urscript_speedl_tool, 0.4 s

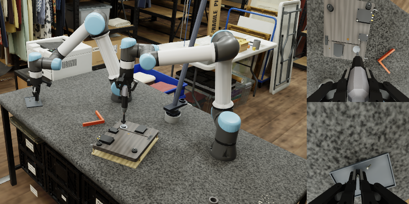R -672 1001 1954, -2 100 0, 7 0 -100, 6. L -84 769 1637, 0 100 -1, -97 0 24, 32. Camera 1032, 4 44 90, 100 -9 0

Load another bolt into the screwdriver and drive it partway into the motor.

speedl(in_tool([0.006, 0.001, 0.004, 0.00, 0.00, 0.00]), a=5) # right
rq_move(190) # right
speedl(in_tool([0.000, 0.000, 0.000, 0.00, 0.00, 0.00]), a=5) # left
rq_move(188) # left
